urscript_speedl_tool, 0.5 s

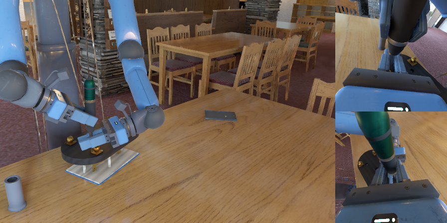R -210 355 792, 73 54 42, 46 6 -88, 30. L -232 433 787, -89 24 -38, -40 -6 91, 14. Base. Camera 573, 1 38 92, 100 -3 0

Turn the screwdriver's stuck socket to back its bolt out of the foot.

speedl(in_tool([0.000, 0.000, 0.000, 0.00, 0.00, 0.00]), a=5) # right
rq_move(254) # right
speedl(in_tool([0.000, 0.000, 0.000, 0.00, 0.00, 0.00]), a=5) # left
rq_move(255) # left
set_base([0.000, 0.000, 0.000])
